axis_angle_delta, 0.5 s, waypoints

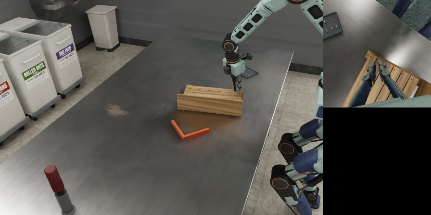R 456 -3 55, -14 -20 -97, -82 58 0, 11. Base. Camera 193 1237 859, 41 -70 -59, -88 -46 -6

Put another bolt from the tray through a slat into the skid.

position: 2.5 -11.4 0.7; rotation: 0.83 -0.56 0.03 31.8; gripper: 2.8
base: 0.0 0.0 0.0
